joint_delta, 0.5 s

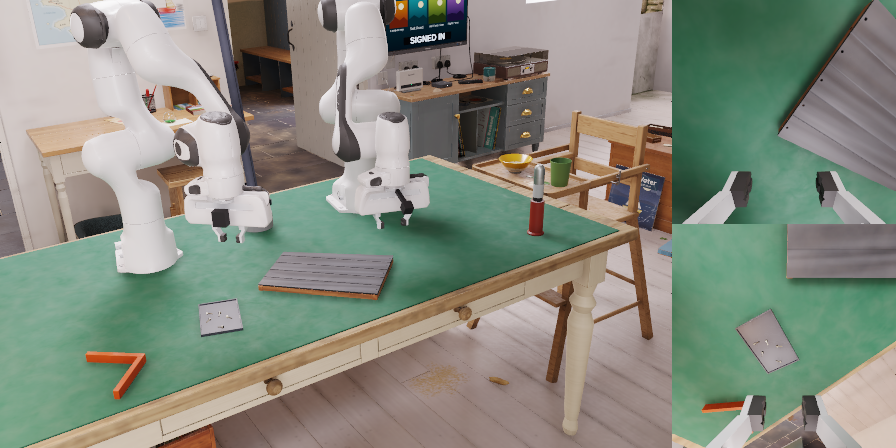R joints 11 -8 3 151 1 38 59, 471 -260 198, 0 0 -100, 71 70 0, 30. L joints 43 7 -20 149 12 20 0, 478 187 122, 6 -6 -100, -21 -98 5, 54. Camera 1823 -744 797, -81 45 -38, 51 86 -5

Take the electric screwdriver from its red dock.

R500500500500500500500500 L365523493398488594032500
